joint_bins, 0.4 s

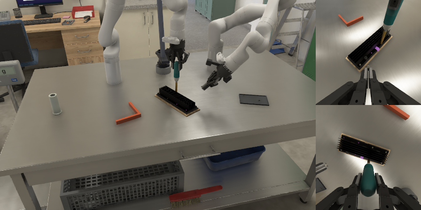R joints 48 23 2 98 -1 58 -93, 353 -10 202, 1 0 -100, -72 -70 0, 31. L joints -30 59 -60 96 10 51 90, 471 113 127, -24 -60 -76, -92 38 -1, 2. Camera 1579 -364 778, -82 17 -54, 21 98 -2

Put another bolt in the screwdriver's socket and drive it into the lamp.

128 128 128 128 128 128 128 0 125 209 106 94 107 149 172 3
